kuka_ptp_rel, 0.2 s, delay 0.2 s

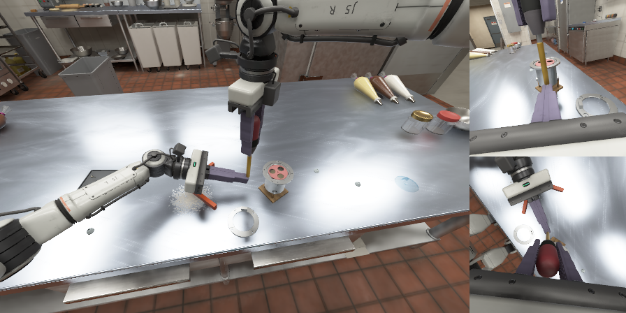R joints 116 13 -107 79 -63 85 1, 489 -40 203, 0 0 -100, 87 -50 0, 36. L joints 47 34 -63 80 -48 50 -85, 489 -29 65, 0 -97 -26, -100 0 1, 0. Torso joints 286. Base. Head 0 45. Camera 152 0 497, 71 0 -71, 0 -100 0

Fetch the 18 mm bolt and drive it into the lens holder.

R: GRIP(25.7)
L: GRIP(0.2)
